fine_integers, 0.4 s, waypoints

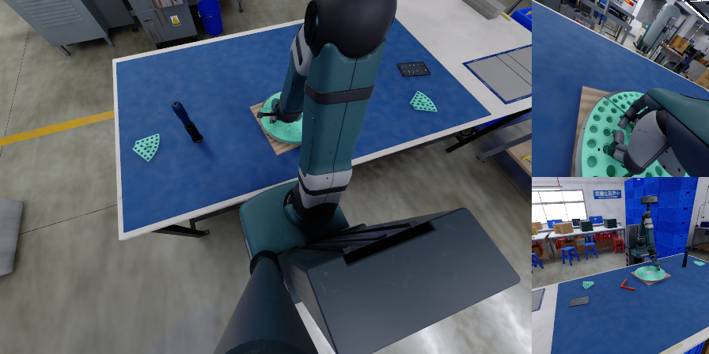R 491 -43 28, 14 18 -97, 91 -42 6, 0, tips 18 38 106, 19 56 107, 6 45 63. Base. Camera -7 155 676, 34 -12 -93, -33 -95 0
49114,-4344,2824,-25611,-16526,-3369,0,1803,3775,10585,1893,5625,10747,645,4540,6285,0,0,0

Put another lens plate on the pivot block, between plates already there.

49016,-4929,2890,-25700,-16320,-3314,0,1856,4159,10403,1889,5217,10539,647,4550,6287,0,-1,0
